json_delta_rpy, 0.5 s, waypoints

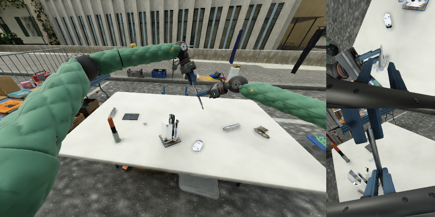R 807 -128 358, 37 78 -51, 90 -43 0, 11. L 827 -84 424, -23 -47 -85, 84 35 -42, 35. Base. Camera 154 10 676, 82 12 -56, 14 -99 0

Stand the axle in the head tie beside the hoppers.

{"right": {"position": {"x": -0.5, "y": -0.7, "z": 1.2}, "rotation": {"roll": 0.1, "pitch": -0.1, "yaw": 0.0}, "grip": 0.00}, "left": {"position": {"x": 0.3, "y": 0.6, "z": 1.1}, "rotation": {"roll": 1.4, "pitch": 2.6, "yaw": 5.5}, "grip": 0.00}, "base": {"forward": -0.4, "left": 0.5, "turn_left": 0.0}}
